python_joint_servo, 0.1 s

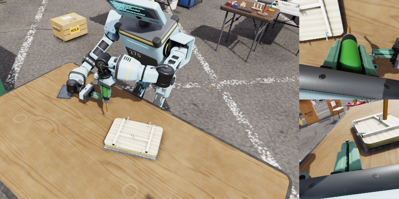R joints 56 25 -37 81 120 -78 96, 463 -46 126, -27 96 -10, 96 27 0, 3. L joints 118 20 -83 85 93 -98 66, 533 76 266, 0 1 -100, 2 -100 -1, 33. Torso joints 428. Base. Camera 1232 803 1094, -64 -40 -65, -58 81 7
right.servo_j([0.972, 0.429, -0.642, 1.405, 2.088, -1.368, 1.669])
right.gripper.move(0.003)
left.servo_j([2.066, 0.350, -1.455, 1.484, 1.625, -1.719, 1.156])
left.gripper.move(0.033)
torso.move(0.428)
base.move(0.000, 0.000, 0.000)

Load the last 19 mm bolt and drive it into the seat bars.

right.servo_j([0.970, 0.429, -0.642, 1.404, 2.088, -1.368, 1.667])
right.gripper.move(0.006)
left.servo_j([2.094, 0.261, -1.444, 1.494, 1.659, -1.730, 1.260])
left.gripper.move(0.023)
